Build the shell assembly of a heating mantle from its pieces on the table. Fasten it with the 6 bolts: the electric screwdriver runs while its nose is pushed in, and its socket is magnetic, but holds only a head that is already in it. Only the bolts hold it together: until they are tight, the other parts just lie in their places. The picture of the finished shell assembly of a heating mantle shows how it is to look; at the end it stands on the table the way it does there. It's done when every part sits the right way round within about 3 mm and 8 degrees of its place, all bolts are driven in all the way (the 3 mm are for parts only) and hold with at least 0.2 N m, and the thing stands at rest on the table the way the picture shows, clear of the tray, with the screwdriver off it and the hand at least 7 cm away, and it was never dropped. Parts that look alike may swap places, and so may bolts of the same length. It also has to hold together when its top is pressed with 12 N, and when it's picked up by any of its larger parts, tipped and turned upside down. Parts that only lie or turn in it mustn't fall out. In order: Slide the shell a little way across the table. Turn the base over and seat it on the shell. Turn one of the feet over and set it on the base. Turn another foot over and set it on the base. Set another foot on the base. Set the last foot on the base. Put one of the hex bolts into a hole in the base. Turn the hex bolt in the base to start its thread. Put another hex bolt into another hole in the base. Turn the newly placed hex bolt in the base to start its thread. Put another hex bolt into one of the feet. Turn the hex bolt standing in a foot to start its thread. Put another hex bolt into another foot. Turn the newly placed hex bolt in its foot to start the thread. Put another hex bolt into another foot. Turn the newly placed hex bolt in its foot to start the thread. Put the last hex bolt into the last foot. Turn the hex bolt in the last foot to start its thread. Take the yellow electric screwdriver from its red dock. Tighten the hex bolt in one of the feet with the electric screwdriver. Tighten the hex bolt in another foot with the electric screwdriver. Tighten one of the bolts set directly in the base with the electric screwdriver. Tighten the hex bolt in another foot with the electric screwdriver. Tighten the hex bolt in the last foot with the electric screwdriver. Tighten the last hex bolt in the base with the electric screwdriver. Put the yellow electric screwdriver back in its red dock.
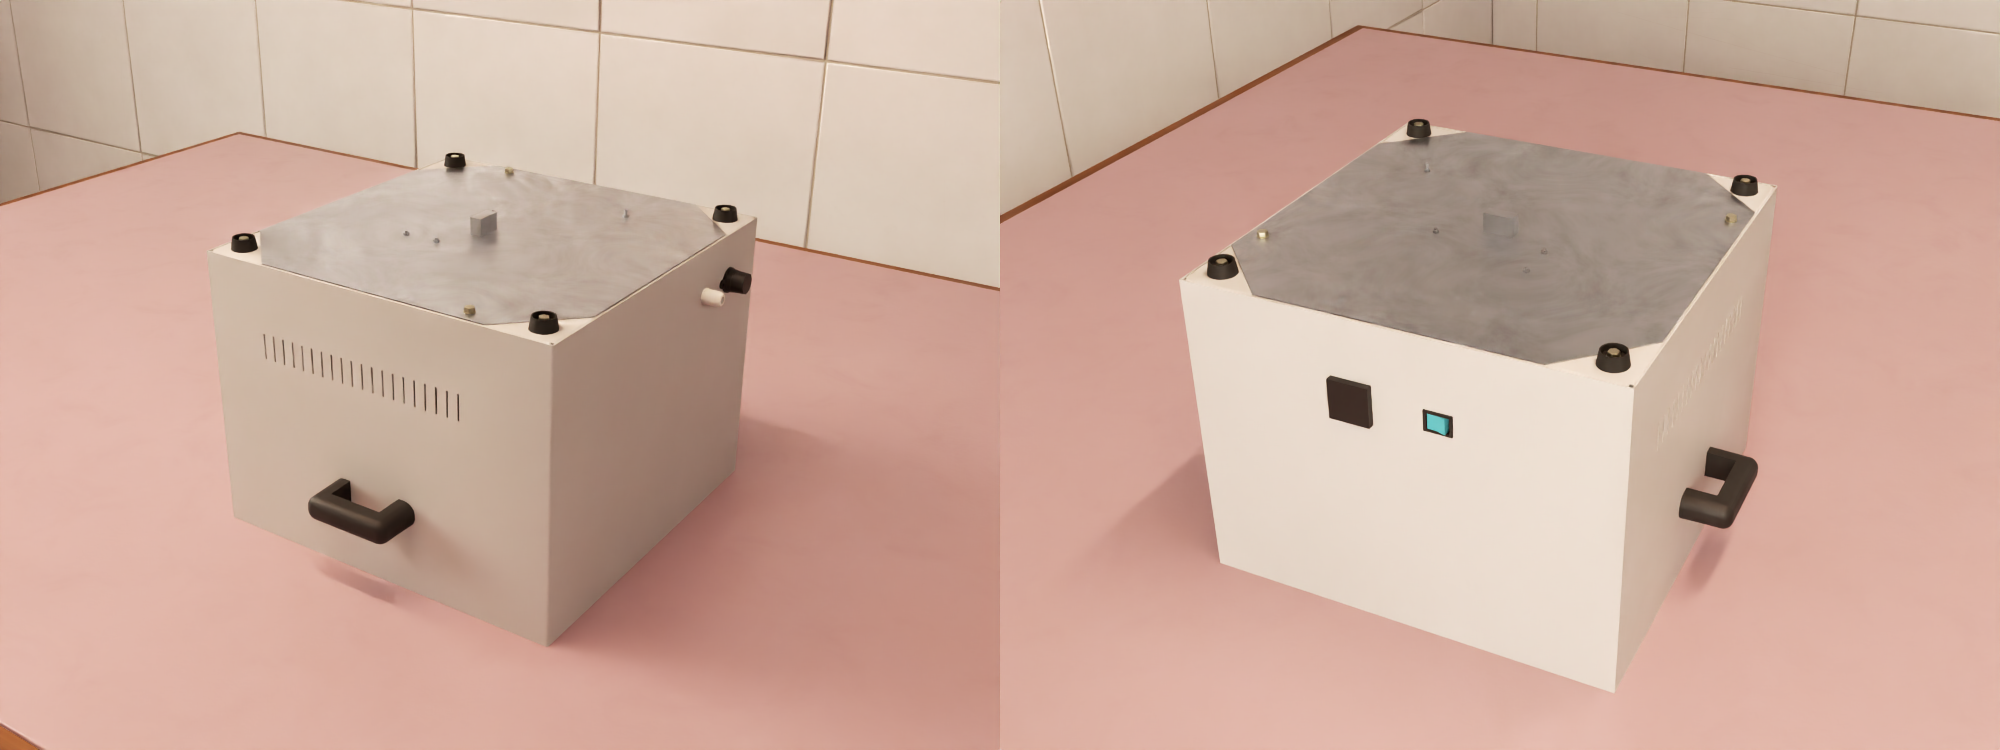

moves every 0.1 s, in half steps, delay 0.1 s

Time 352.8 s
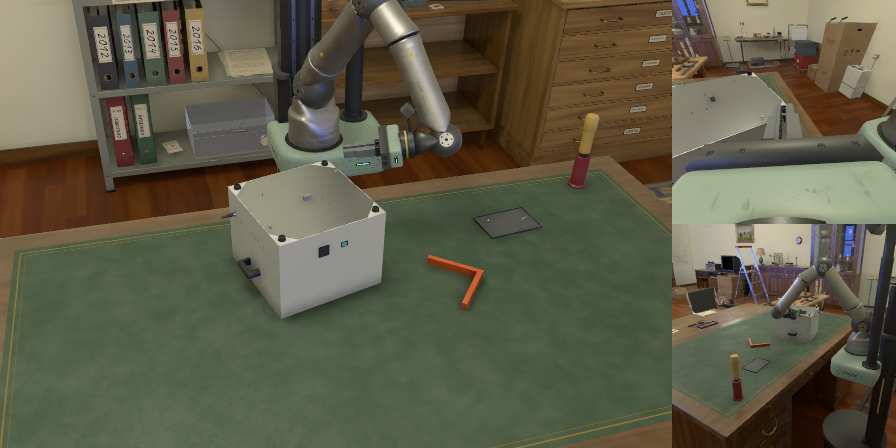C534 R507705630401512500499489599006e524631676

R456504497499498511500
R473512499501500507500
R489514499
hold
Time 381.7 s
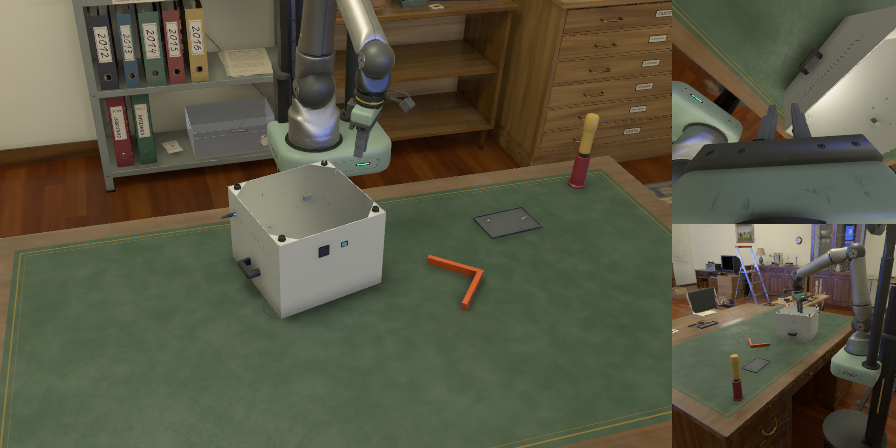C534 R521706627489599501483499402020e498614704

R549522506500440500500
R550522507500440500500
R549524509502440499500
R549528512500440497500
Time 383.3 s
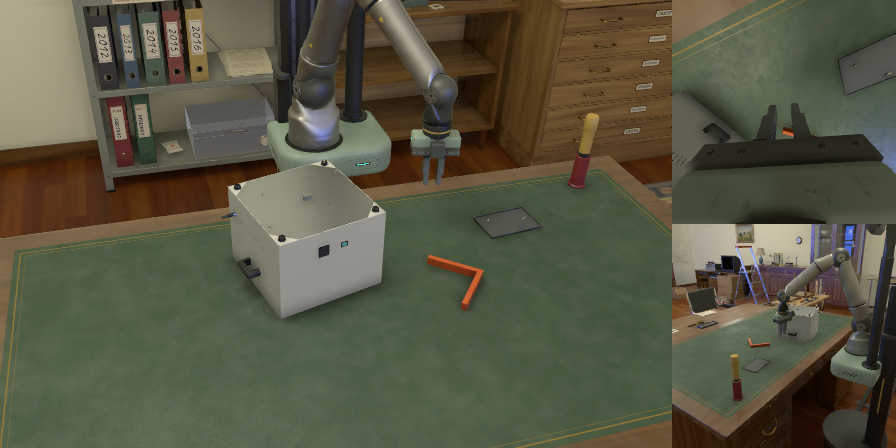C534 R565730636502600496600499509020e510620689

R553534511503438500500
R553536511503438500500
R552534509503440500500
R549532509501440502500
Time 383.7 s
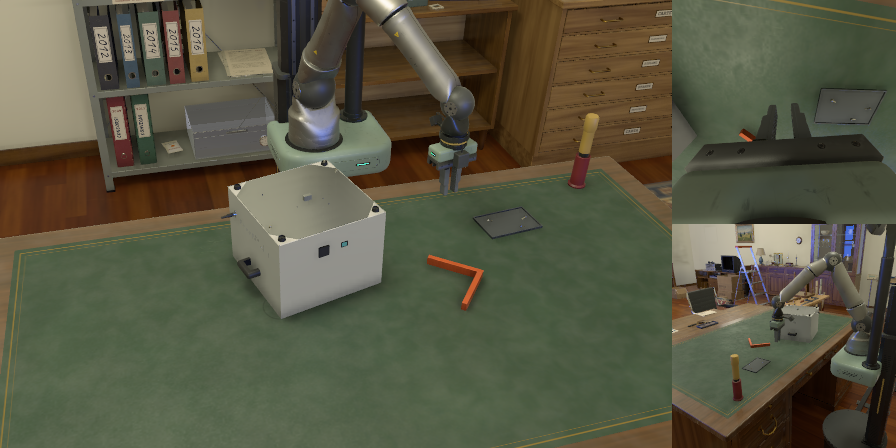C534 R578738638502600499581498558020e517627678

R550532510501440502500
R552532509501440502500
R550532507501438502500
R549532509501440502500e526540460
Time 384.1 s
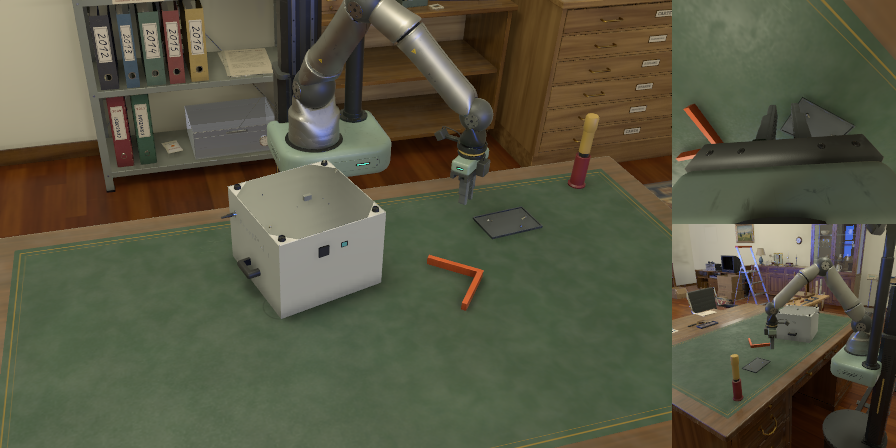C534 R588745640501600501551498586020e522632672

R547532510500444500500
R540528508500450500500
R531518506500462500500
R523512502500474500500
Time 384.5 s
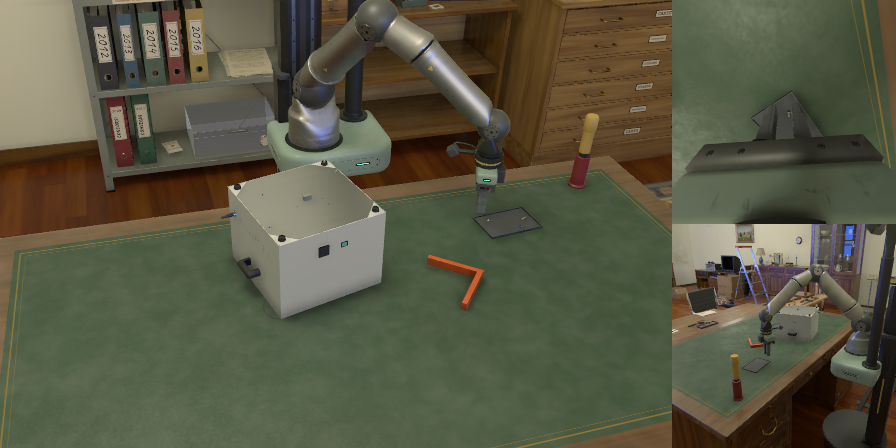C534 R598752642499600502510498600020e528641665

R511506501
hold
hold
R500500500500500500500
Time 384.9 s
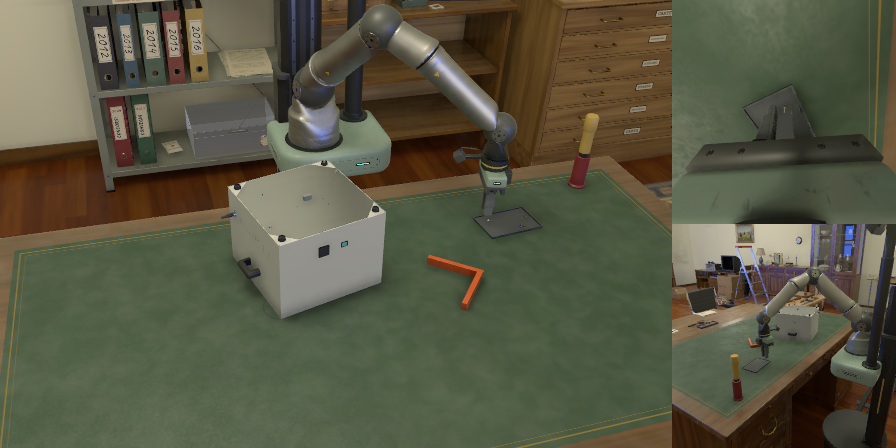C534 R601753643499600502498498600020e530643663

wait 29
R500506500500502500490
R501516502500504500500
R501524502500504500500
R503526500500506500500
R503522500
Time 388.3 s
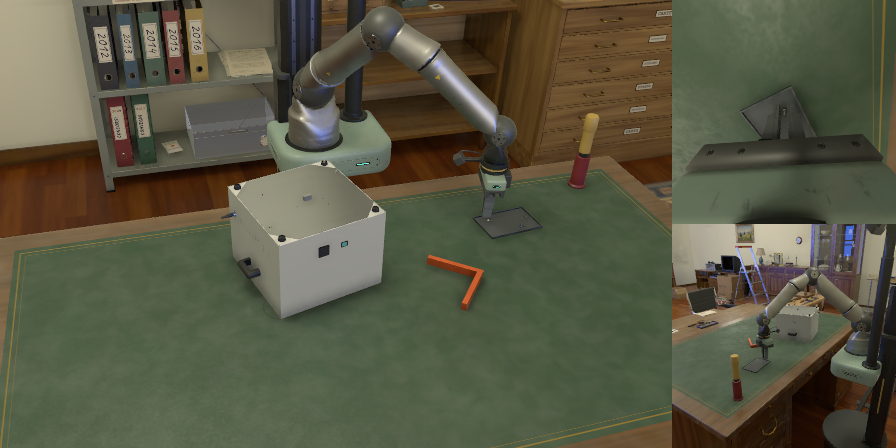C534 R601757643499600502501498600009e532645662

R501516502
R500512500
R500510500
R500506500
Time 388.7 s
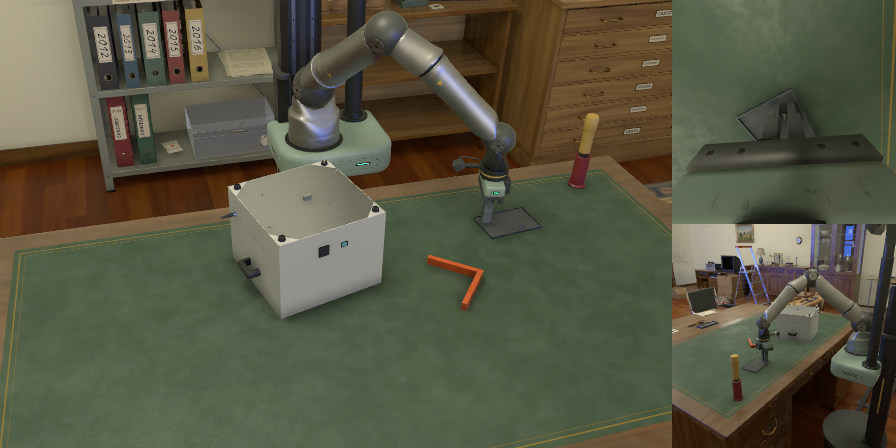C534 R601760643499600502502498600009e533647662

hold
hold
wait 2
Re509494514
hold
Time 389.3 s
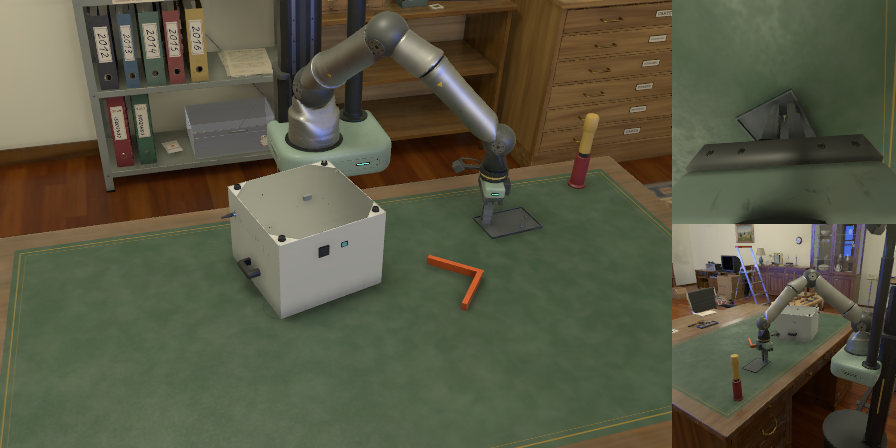C534 R601761643499600502502498600009e533647662

hold
hold
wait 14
R500502500500500500491
hold
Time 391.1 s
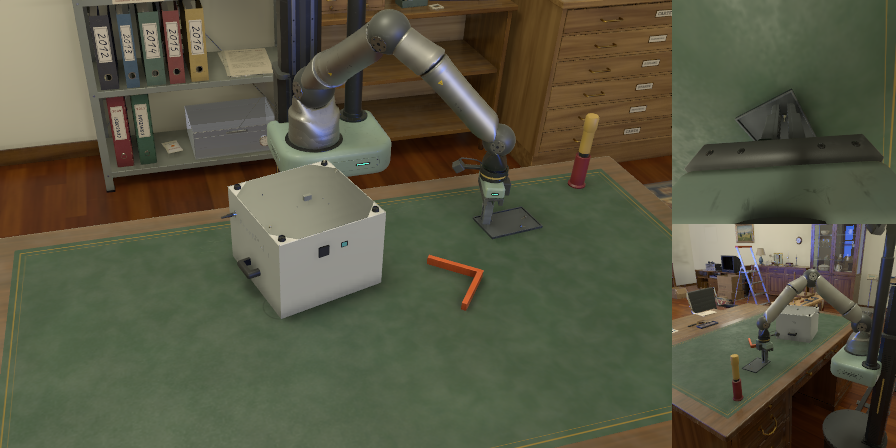C534 R601761643499600502502498600008e534646664

hold
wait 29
R500500500
R500492500
R497480500
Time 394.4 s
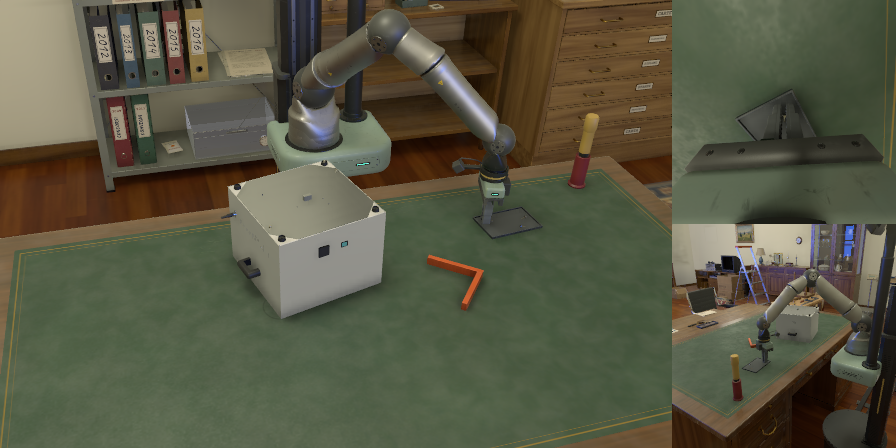C534 R601761643499600502502498600006e534646664

R485466489501498510500
R473458473501496520500
R460454458503494529500
R447450448504490536500
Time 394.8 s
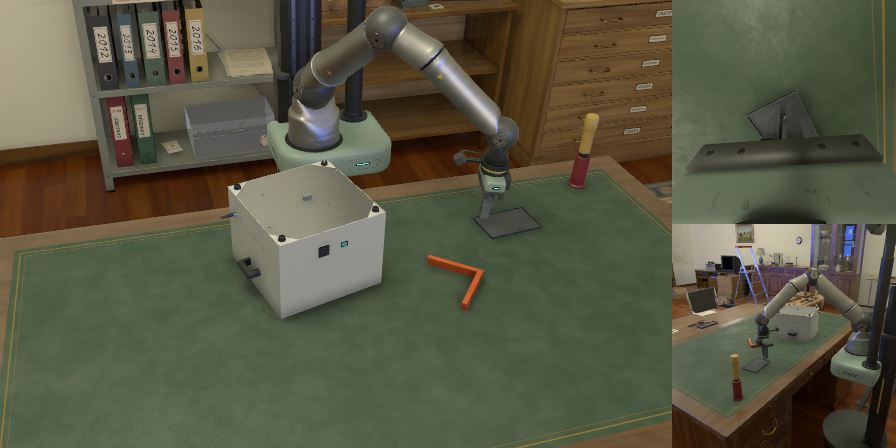C534 R598754640492600503501498600006e533644664

R441450442503490541500
R440450441502490543500
R437450440499488543500
R435450437499488543500
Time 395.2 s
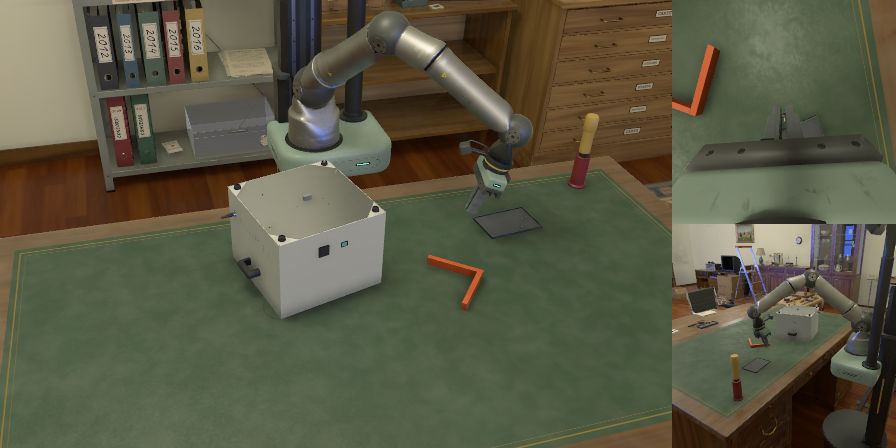C534 R586743628464593504495494600006e535647663

R438448437499488543500
R438446437496488542500
R437446440496488542500
R439448442496488542500
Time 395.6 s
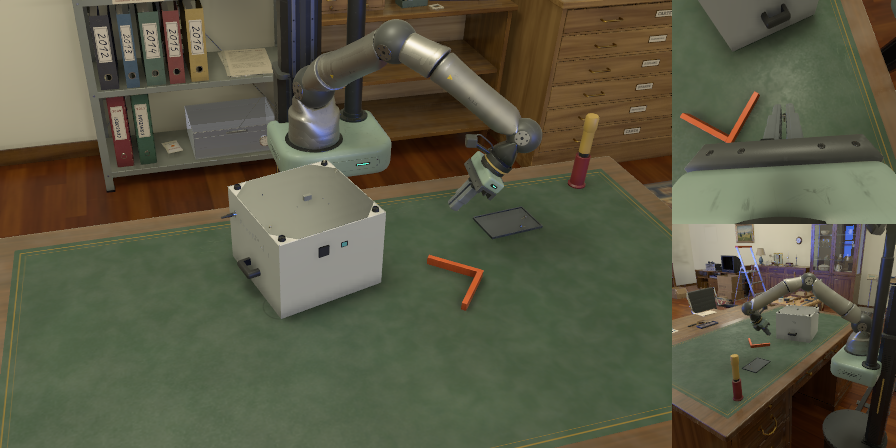C534 R572731614437577498488492599006e538651662

R440450443493486542500
R441448445492486540500
R441446445492488540500
R441446445492488540500e517502512
